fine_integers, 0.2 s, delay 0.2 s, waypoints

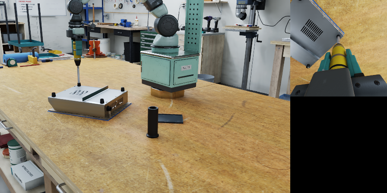R 433 -224 1007, 1 0 -100, -7 -100 0, 36. Camera 1094 1133 1217, -61 -74 -29, -78 63 1
43337,-22393,100678,-31370,1061,-101,3626

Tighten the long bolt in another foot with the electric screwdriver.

43049,-22274,100669,-31373,1058,-105,2628
